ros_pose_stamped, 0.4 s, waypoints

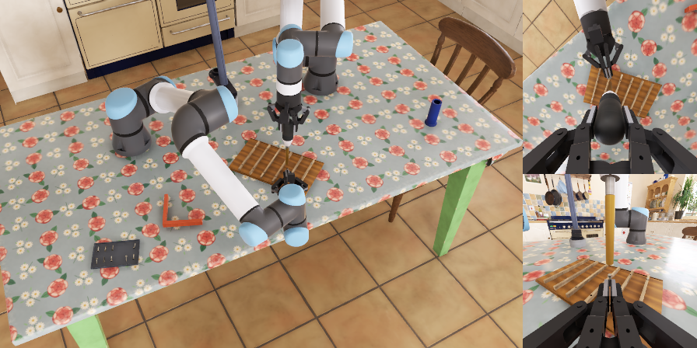R 540 13 834, -92 37 -11, 37 93 1, 2. L 508 25 1038, 1 0 -100, -58 -82 -1, 36. Camera 1603 -565 2151, -62 28 -73, 42 91 -1
right_pose: {position: {x: 0.5398, y: 0.0129, z: 0.8339}, orientation: {x: -0.138, y: -0.734, z: -0.127, w: 0.653}}
right_gripper: {position: 0.0017}
left_pose: {position: {x: 0.5076, y: 0.0253, z: 1.0381}, orientation: {x: -0.953, y: 0.302, z: -0.005, w: 0.002}}
left_gripper: {position: 0.0356}

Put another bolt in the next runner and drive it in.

right_pose: {position: {x: 0.5319, y: 0.0170, z: 0.8319}, orientation: {x: -0.140, y: -0.735, z: -0.128, w: 0.651}}
right_gripper: {position: 0.0000}
left_pose: {position: {x: 0.5072, y: 0.0256, z: 1.0337}, orientation: {x: -0.953, y: 0.303, z: -0.006, w: 0.002}}
left_gripper: {position: 0.0264}
